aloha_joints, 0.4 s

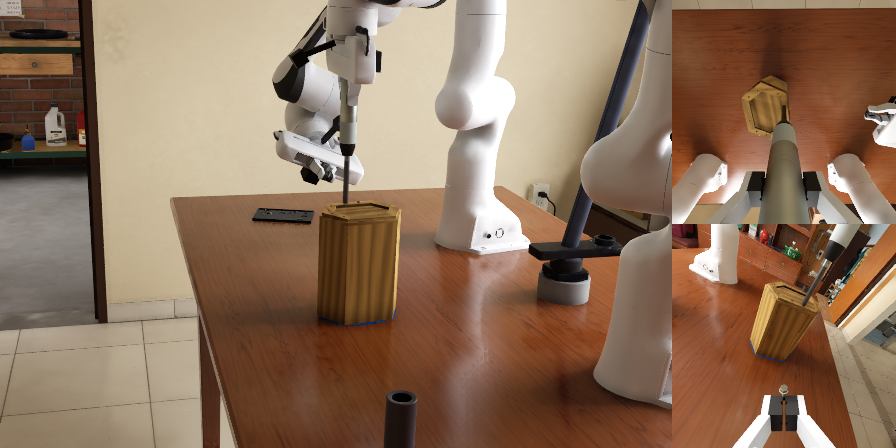R joints -50 2 40 152 72 77 4, 430 -251 201, 0 95 -32, 92 13 38, 2. L joints -49 7 98 110 -8 71 52, 447 -39 397, 1 0 -100, 0 -100 0, 31. Camera 860 1435 626, -25 -92 -29, -97 25 3
[-0.856, 0.129, 1.713, 1.917, -0.148, 1.244, 0.901, 0.39, -0.877, 0.034, 0.694, 2.649, 1.248, 1.346, 0.066, 0.03]

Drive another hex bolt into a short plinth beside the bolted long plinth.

[-0.865, 0.138, 1.725, 1.930, -0.156, 1.232, 0.907, 0.27, -0.860, 0.192, 0.849, 2.643, 1.485, 1.418, 0.339, 0.06]
